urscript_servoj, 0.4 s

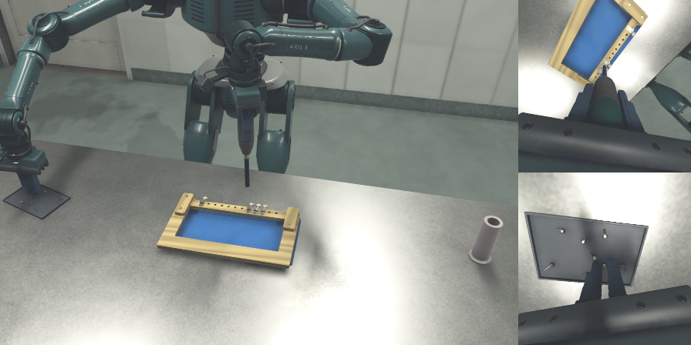R joints 67 49 -90 59 -94 68 7, 525 -422 16, 0 0 -100, 6 -100 0, 10. L joints 86 36 -77 94 88 -101 -9, 489 158 260, -1 0 -100, -91 -41 0, 36. Torso joints 410. Base. Camera 1361 393 832, -77 -18 -61, -23 97 0
servoj([1.1687, 0.8606, -1.5689, 1.0265, -1.6436, 1.1829, 0.1223]) # right
rq_move(231) # right
servoj([1.5081, 0.6228, -1.3500, 1.6329, 1.5301, -1.7619, -0.1518]) # left
rq_move(173) # left
set_torso([0.410])
set_base([0.000, 0.000, 0.0000])

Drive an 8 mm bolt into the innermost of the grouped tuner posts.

servoj([1.1809, 0.8812, -1.5679, 1.0607, -1.6474, 1.1963, 0.1364]) # right
rq_move(224) # right
servoj([1.5101, 0.6225, -1.3491, 1.6340, 1.5311, -1.7645, -0.1503]) # left
rq_move(253) # left
set_base([0.000, 0.000, 0.0001])
